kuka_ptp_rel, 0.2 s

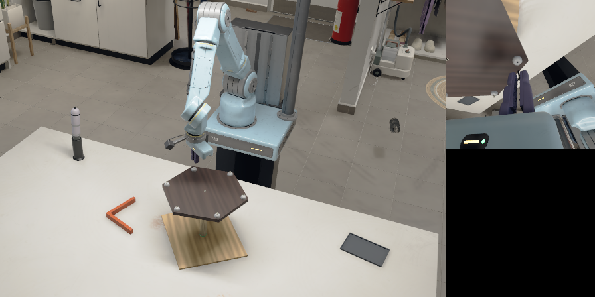R joints 10 31 15 113 -27 52 -149, 504 1 248, -10 -4 -99, -52 -85 8, 6. Torso joints 589. Base. Camera 1850 564 1266, -79 -27 -56, -36 93 6

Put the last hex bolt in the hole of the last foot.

PTP_REL {A1 0.37, A2 0.47, A3 -0.05, A4 -0.11, A5 0.02, A6 -0.32, A7 -0.32}
GRIP(0.0)
